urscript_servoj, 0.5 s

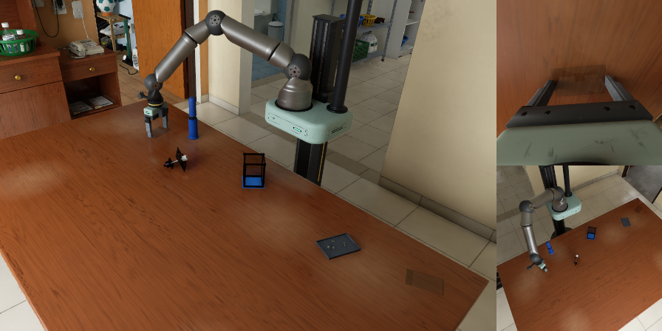R joints 62 63 29 82 -38 45 -129, 471 -418 12, 0 0 -100, -94 -34 0, 100. Torso joints 538. Base. Camera 1293 1028 848, -59 -61 -53, -73 68 4
servoj([1.0836, 1.0987, 0.4992, 1.4356, -0.6599, 0.7781, -2.2540])
rq_move(24)
set_torso([0.538])
set_base([0.000, 0.000, 0.0000])

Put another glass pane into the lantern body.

servoj([1.1385, 1.0691, 0.4819, 1.4963, -0.6494, 0.7476, -2.2392])
rq_move(28)
set_base([0.000, 0.000, -0.0001])
